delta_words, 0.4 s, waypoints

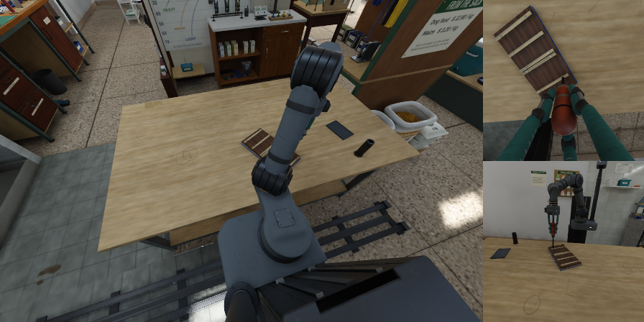R 274 570 545, 0 100 0, 58 0 81, 33. Base. Camera 756, 0 83 56, 100 0 0

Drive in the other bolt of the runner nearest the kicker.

R up 1 tipaway 0 close 33 B500500500
